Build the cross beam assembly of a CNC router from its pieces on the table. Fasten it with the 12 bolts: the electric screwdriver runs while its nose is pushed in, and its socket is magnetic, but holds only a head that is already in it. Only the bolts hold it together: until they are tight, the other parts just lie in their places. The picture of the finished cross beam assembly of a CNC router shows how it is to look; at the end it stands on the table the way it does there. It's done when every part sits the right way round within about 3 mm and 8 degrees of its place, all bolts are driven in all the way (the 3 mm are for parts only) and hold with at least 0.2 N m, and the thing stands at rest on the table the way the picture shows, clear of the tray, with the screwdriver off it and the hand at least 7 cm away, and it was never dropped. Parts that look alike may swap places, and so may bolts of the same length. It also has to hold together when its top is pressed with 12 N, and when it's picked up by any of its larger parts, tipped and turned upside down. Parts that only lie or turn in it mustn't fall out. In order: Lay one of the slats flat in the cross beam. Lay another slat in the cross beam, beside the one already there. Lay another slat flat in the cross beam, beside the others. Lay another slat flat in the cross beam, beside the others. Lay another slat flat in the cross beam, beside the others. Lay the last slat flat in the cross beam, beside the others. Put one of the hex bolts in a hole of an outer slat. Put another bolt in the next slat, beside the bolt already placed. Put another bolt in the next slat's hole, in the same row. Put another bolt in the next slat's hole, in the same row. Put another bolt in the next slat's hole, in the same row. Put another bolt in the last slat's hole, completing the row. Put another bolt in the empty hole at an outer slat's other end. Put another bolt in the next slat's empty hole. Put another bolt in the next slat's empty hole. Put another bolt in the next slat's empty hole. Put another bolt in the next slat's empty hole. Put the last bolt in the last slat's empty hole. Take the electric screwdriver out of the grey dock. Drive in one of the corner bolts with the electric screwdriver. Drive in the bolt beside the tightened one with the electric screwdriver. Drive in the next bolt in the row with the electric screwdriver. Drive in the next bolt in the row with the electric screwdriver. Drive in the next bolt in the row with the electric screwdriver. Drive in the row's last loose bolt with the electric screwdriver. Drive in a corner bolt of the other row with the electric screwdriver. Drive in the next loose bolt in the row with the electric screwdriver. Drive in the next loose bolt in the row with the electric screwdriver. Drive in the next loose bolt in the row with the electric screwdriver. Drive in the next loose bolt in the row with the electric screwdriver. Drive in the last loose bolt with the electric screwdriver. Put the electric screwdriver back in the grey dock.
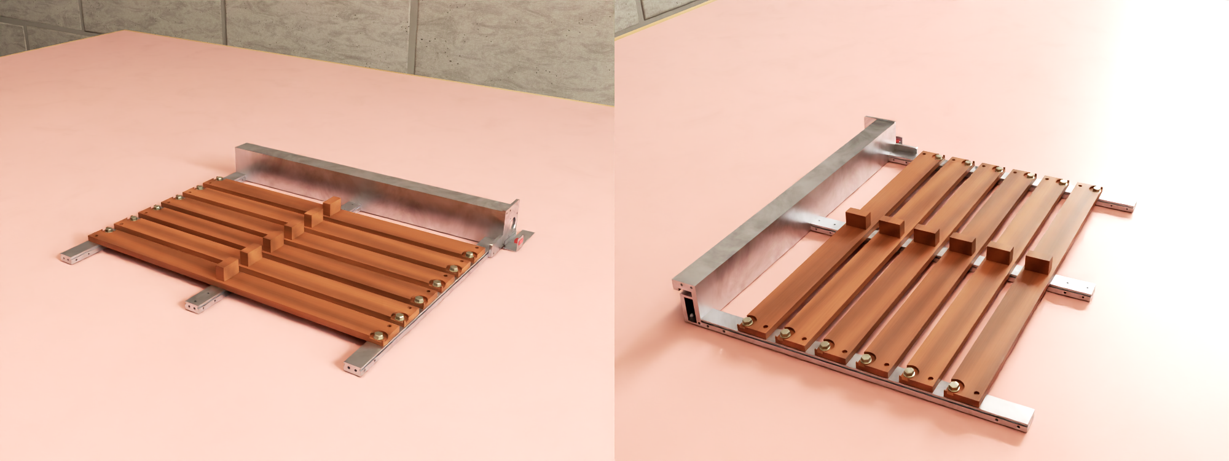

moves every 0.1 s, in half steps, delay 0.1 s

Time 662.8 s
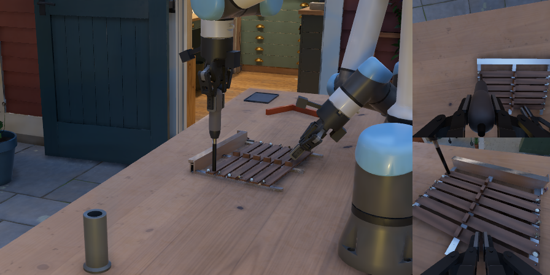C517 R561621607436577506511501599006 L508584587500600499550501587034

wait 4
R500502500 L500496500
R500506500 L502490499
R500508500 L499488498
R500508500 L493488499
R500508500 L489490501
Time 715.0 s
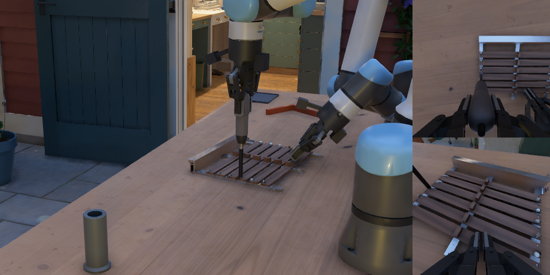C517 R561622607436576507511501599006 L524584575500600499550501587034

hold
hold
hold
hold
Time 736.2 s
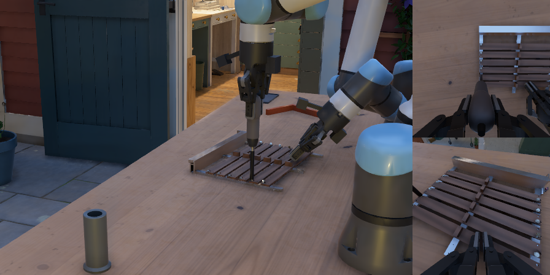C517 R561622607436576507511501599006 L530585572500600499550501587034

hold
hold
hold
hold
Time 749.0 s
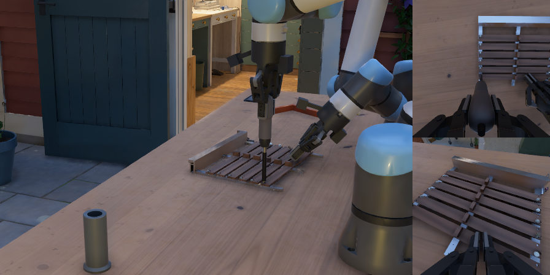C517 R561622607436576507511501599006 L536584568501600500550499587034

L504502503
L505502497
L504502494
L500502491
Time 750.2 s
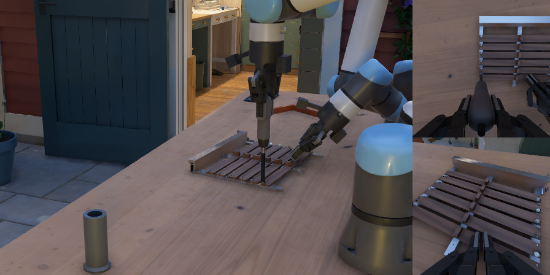C517 R561622607436576507511501599006 L536584569501600498550501587034

L506500499
L505500497
L503500496
L498500496
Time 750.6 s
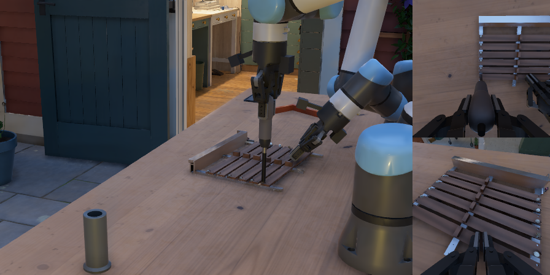C517 R561622607436576507511501599006 L537584568500600499550501587034

hold
hold
L498500501
hold
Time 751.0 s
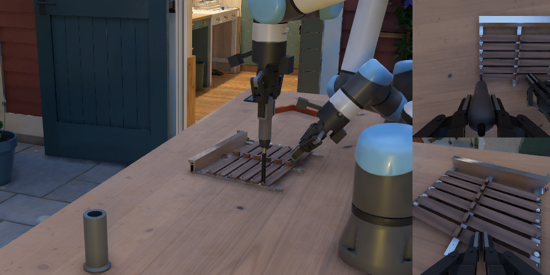C517 R561622607436576507511501599006 L536584568500600499550501587034

hold
hold
hold
hold
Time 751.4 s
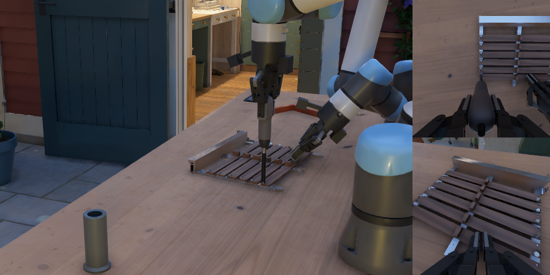C517 R561622607436576507511501599006 L536584568500600499550501587034

R501510502
R500506500
R500502500
R500500500
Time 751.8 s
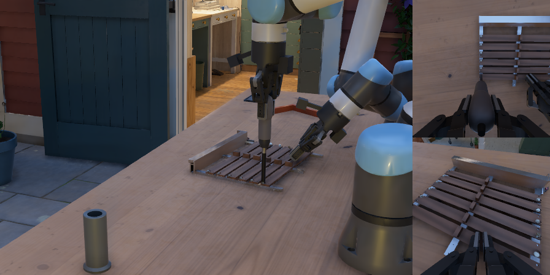C517 R561622607436576507511501599006 L536584568500600499550501587034

R500498500
hold
hold
hold
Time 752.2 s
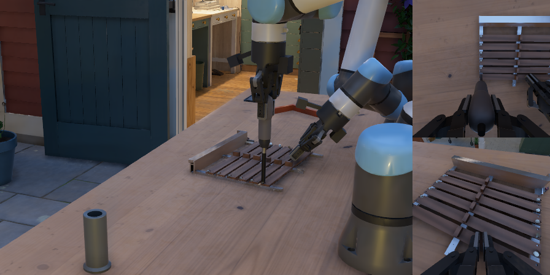C517 R561622607436577506511501599006 L536584568500600499550501587034

hold
hold
L500504500
L500508500
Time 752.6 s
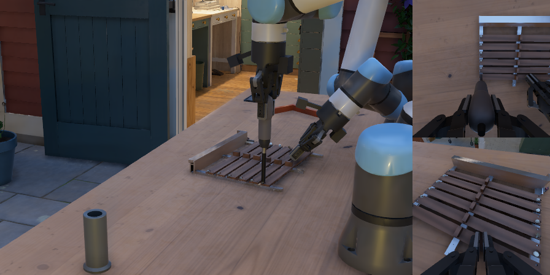C517 R561622607436577506511501599006 L536584568500600499550501587034

L500510500
hold
hold
L500506500
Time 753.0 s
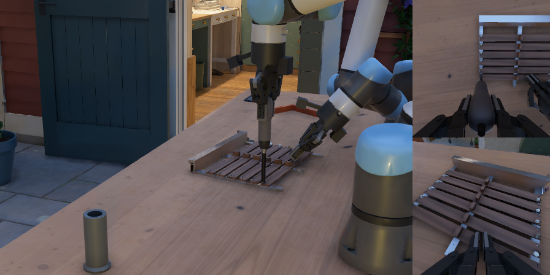C517 R561622607436577506511501599006 L536585568501600499550501587034

L500508500
hold
hold
hold
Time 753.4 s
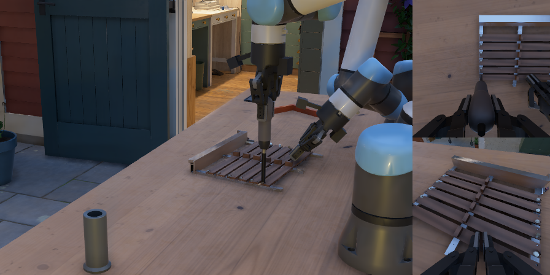C517 R561622607436577506511501599006 L536585568501600499550501587034

hold
hold
hold
hold
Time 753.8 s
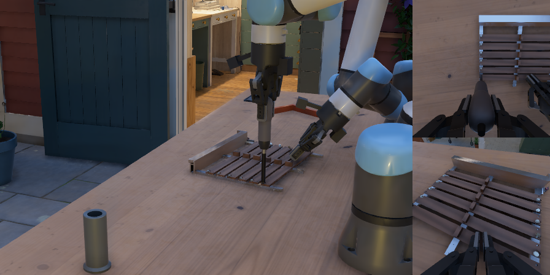C517 R561622607436577506511501599006 L536585568501600499550501587034

hold
hold
L502508499
hold
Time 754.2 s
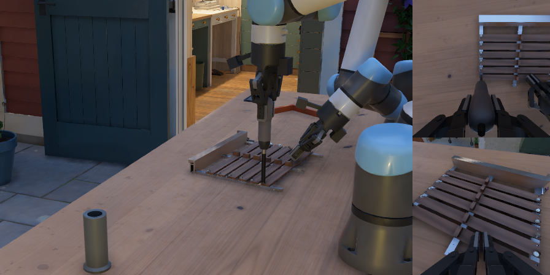C517 R561622607436577506511501599006 L536585568501600499550501587034

hold
L500506500
hold
L500508500
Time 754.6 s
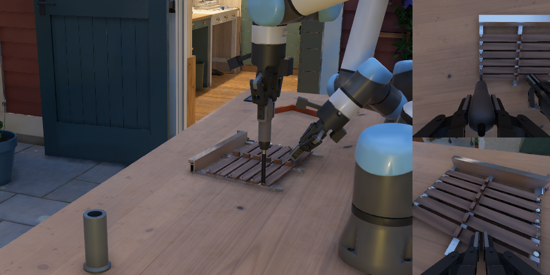C517 R561622607436577506511501599006 L536585568500600499550501587034

hold
hold
hold
hold
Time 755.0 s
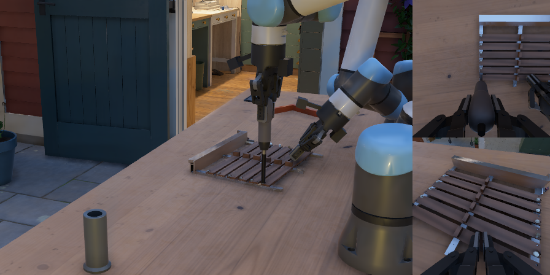C517 R561622607436577506511501599006 L536585568500600499550501587034

L500508500
hold
hold
hold
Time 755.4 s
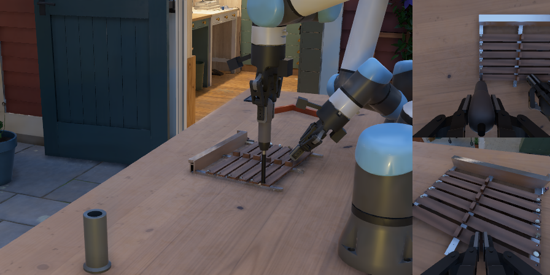C517 R561622607436577506511501599006 L536586568501600499550501587034

hold
L502508499
hold
hold
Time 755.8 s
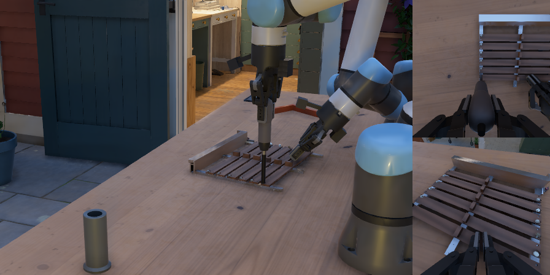C517 R561622607436577506511501599006 L536586568500600499550501587034

hold
L500508500
hold
hold
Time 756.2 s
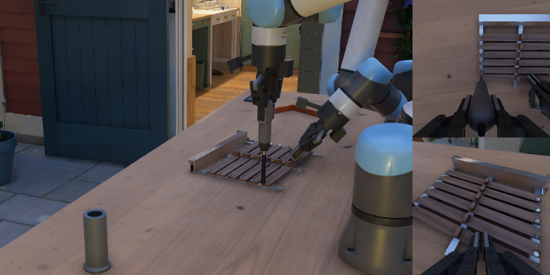C517 R561622607436577506511501599006 L536586568500600499550501587034

hold
hold
hold
hold
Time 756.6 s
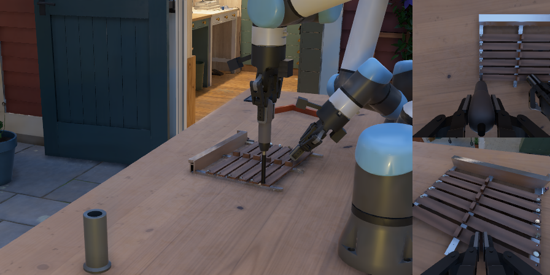C517 R561622607436577506511501599006 L536586568500600499550501587034

hold
hold
hold
hold
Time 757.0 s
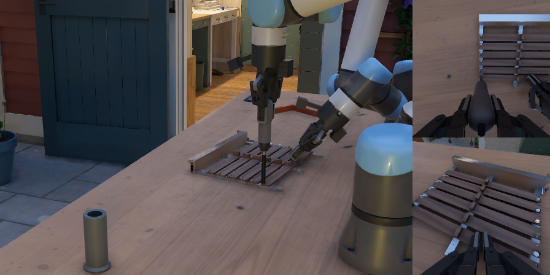C517 R561622607436577506511501599006 L536586568500600499550501587034

hold
hold
hold
hold
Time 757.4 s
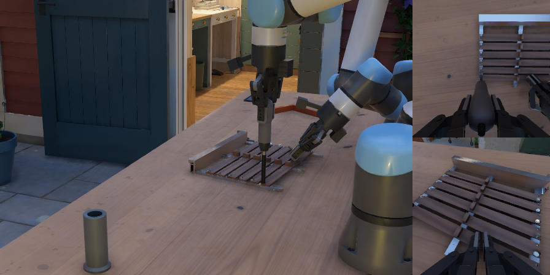C517 R561622607436577506511501599006 L536586568500600499550501587034

hold
hold
hold
hold
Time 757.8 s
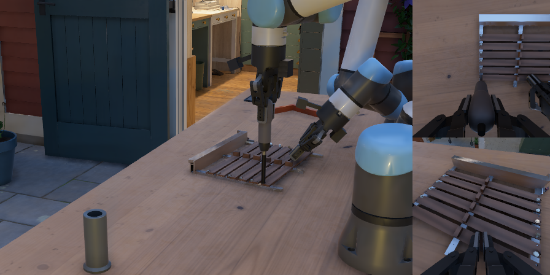C517 R561622607436577506511501599006 L536586568500600499550501587034

hold
hold
hold
hold
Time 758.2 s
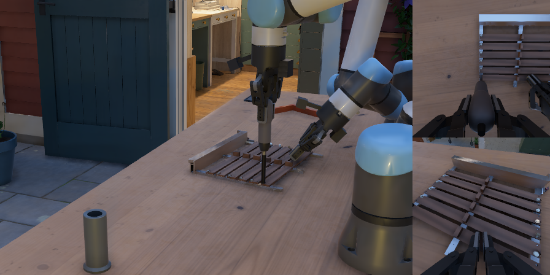C517 R561622607436577506511501599006 L536586568500600499550501587034

hold
hold
hold
hold
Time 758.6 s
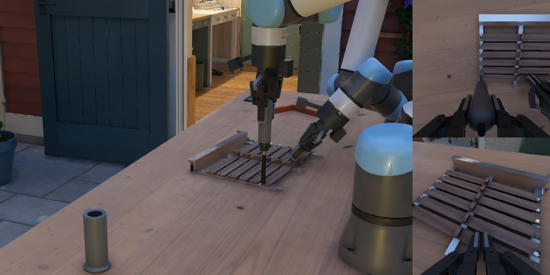C517 R561622607436577506511501599006 L536586568500600499550501587034

hold
hold
hold
hold
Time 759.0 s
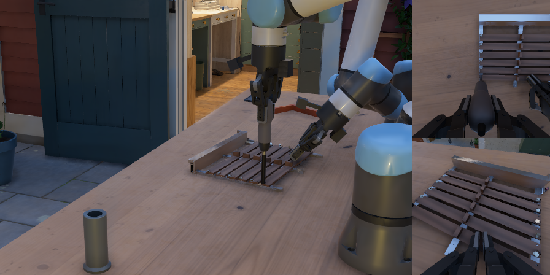C517 R561622607436577506511501599006 L536586568500600499550501587034

hold
hold
hold
hold
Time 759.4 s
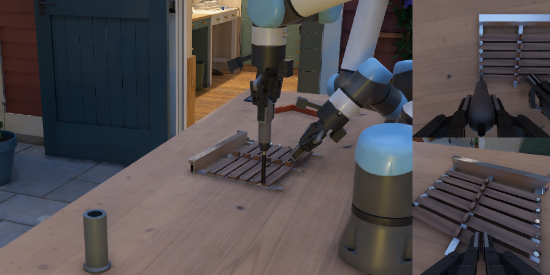C517 R561622607436577506511501599006 L536586568500600499550501587034

hold
hold
hold
hold
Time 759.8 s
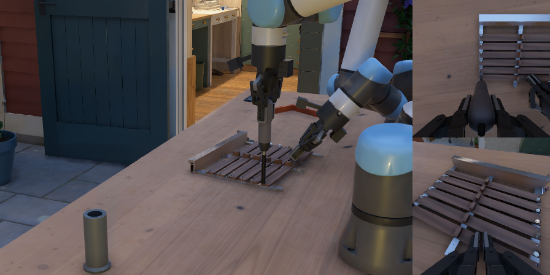C517 R561622607436577506511501599006 L536586568500600499550501587034

hold
hold
hold
hold
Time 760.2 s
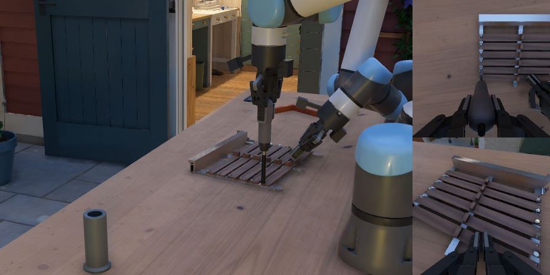C517 R561622607436577506511501599006 L536586568500600499550501587034

hold
hold
hold
hold
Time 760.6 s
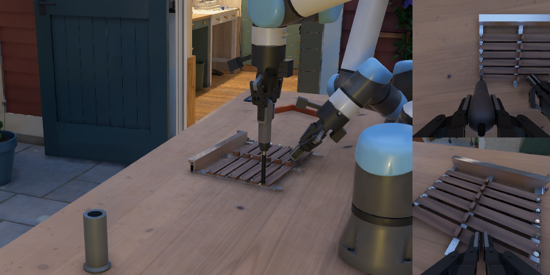C517 R561622607436577506511501599006 L536586568500600499550501587034

hold
hold
hold
hold
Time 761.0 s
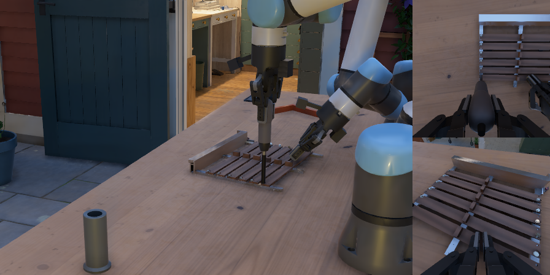C517 R561622607436577506511501599006 L536586568500600499550501587034

hold
hold
hold
R500502500
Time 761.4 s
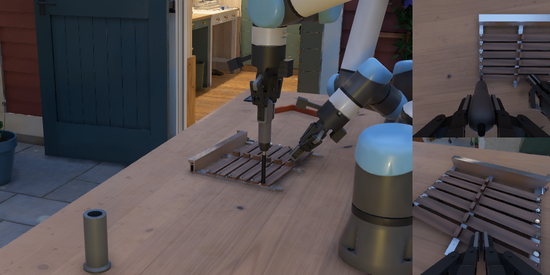C517 R561622607436577506511501599006 L536586568500600499550501587034

R500504500
R500506500
R501508502
R501510502
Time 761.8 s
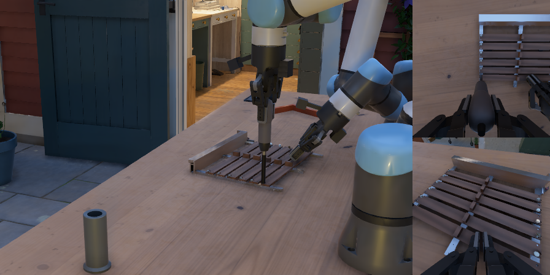C517 R561622607436577506511501599006 L536586568500600499550501587034

hold
R500512500
hold
hold
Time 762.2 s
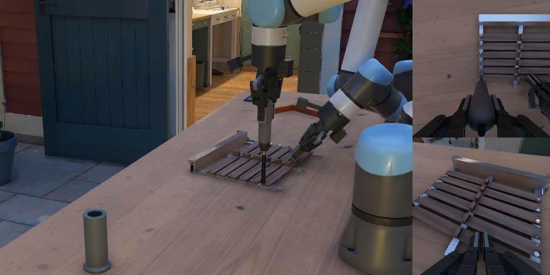C517 R561622607436576507511501599006 L536586568500600499550501587034

hold
hold
hold
hold
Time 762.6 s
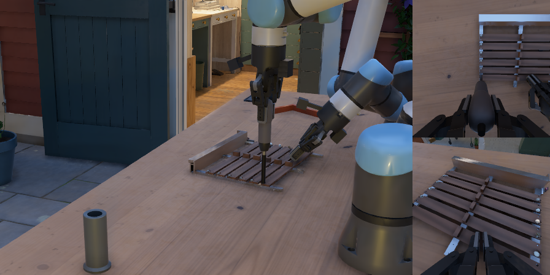C517 R561622607436576507511501599006 L536586568500600499550501587034

L500506500
L500498500
L500484500
L501462502
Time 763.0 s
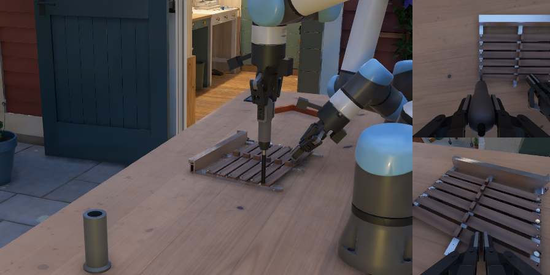C517 R561622607436576507511501599006 L536585568500600499550501587034

L502438510
L501432539
L498442572
L500464595
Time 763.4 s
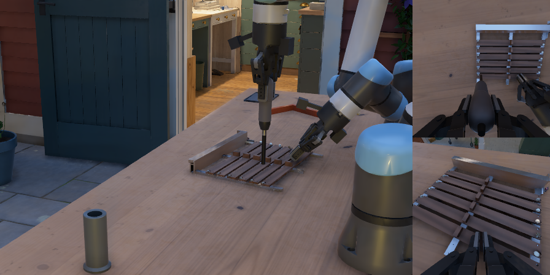C517 R561622607436576507511501599006 L536573574500600499550501587034

L504484607
L505500608
L504504607
L502504607
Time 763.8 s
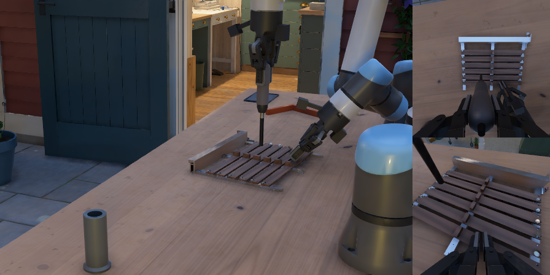C517 R561622607436576507511501599006 L537570596500600498550502587034

L502502607
L501504610
L500506608
L500510604
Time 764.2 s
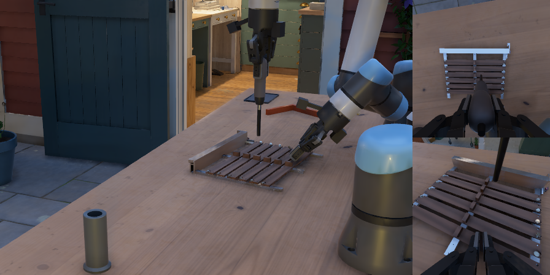C517 R561622607436576507511501599006 L537571623500600498550501587034

L500514599
L501518586
L502522570
L501528548
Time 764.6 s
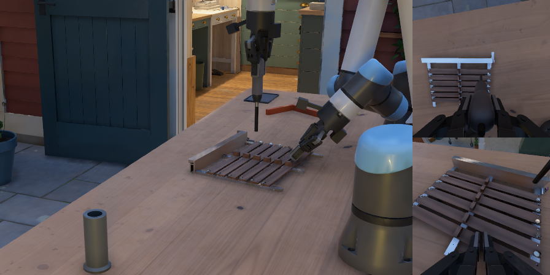C517 R561622607436576507511501599006 L538575642500600499550501587034

L499530527
L499524512
L501516502
L500508500
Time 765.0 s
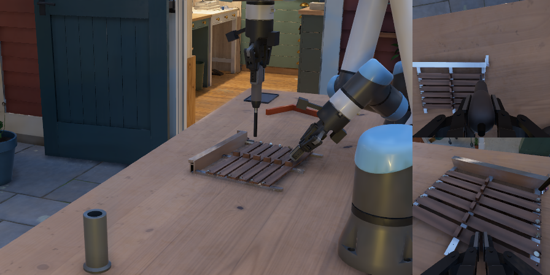C517 R561622607436576507511501599006 L538580645500600499550501587034

hold
hold
L500498500
hold
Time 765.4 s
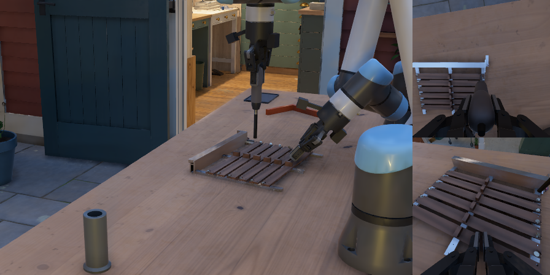C517 R561622607436576507511501599006 L538581645500600499550500587034

hold
hold
hold
hold
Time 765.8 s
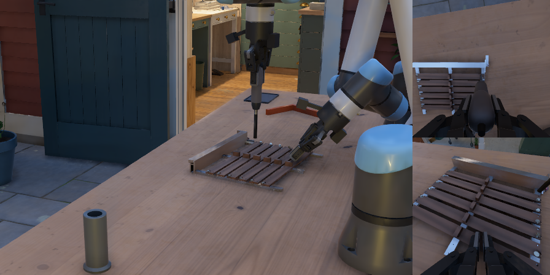C517 R561622607436576507511501599006 L538581645500600499550500587034

hold
hold
hold
hold
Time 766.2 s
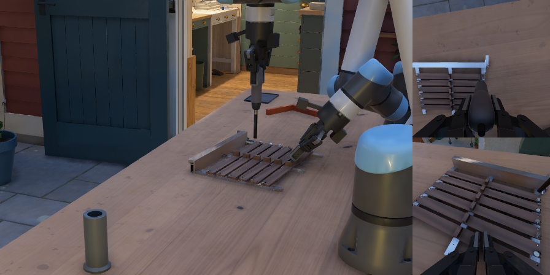C517 R561622607436576507511501599006 L538581645500600499550501587034

hold
hold
hold
hold
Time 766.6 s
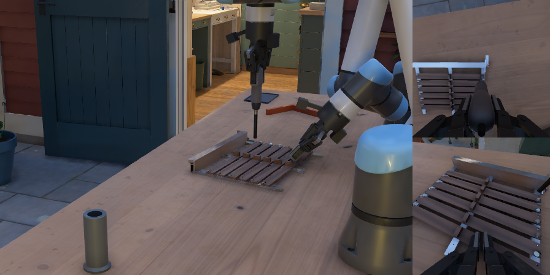C517 R561622607436576507511501599006 L538581645500600499550501587034

hold
hold
hold
hold
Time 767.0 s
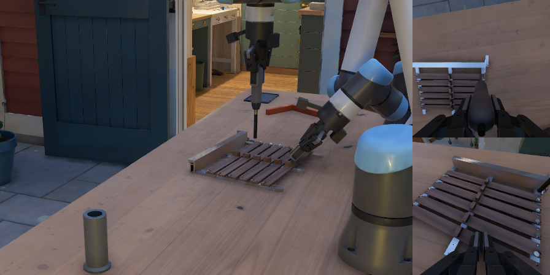C517 R561622607436576507511501599006 L538581645500600499550500587034

hold
hold
hold
hold
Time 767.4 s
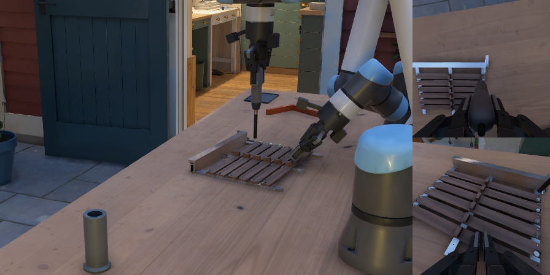C517 R561622607436576507511501599006 L538581645500600499550501587034

hold
hold
hold
hold
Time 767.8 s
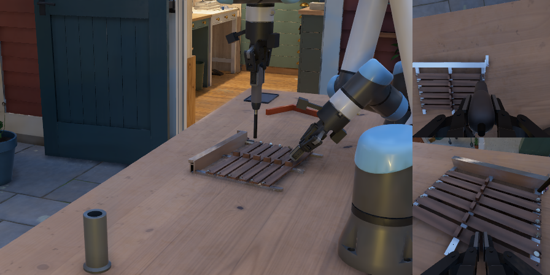C517 R561622607436576507511501599006 L538581645500600499550501587034

hold
hold
hold
hold
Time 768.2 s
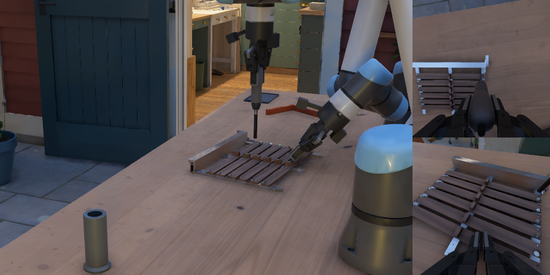C517 R561622607436576507511501599006 L538581645500600499550501587034

hold
hold
hold
hold
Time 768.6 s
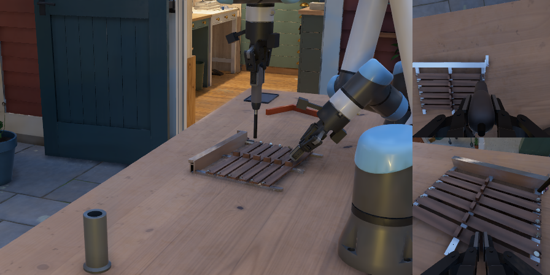C517 R561622607436576507511501599006 L538581645500600499550501587034

hold
hold
hold
hold
hold
